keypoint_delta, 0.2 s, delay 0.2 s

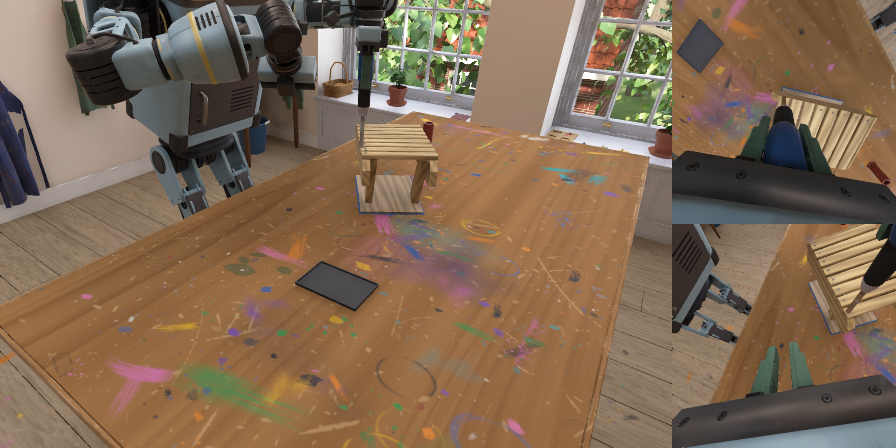R -87 247 959, 6 78 62, 100 0 -10, 15. L 71 214 1034, -2 100 -1, -1 1 100, 36. Base. Camera 563, 1 50 86, 100 -2 0

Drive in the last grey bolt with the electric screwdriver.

R500500500 L510501503501499463500500536 B500500500
